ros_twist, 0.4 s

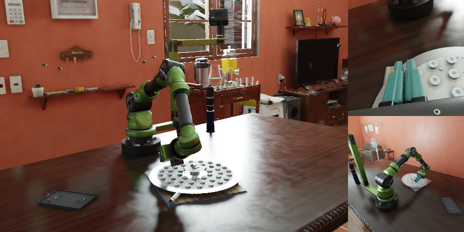R 308 -103 832, -87 19 -46, 21 98 0, 6. Camera 1256 -786 1228, -77 60 -21, 62 79 -3

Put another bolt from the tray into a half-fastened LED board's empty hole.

twist: {linear: {x: 0.005, y: 0.031, z: -0.033}, angular: {x: 0.02, y: 0.11, z: -0.02}}
gripper: {position: 0.000}
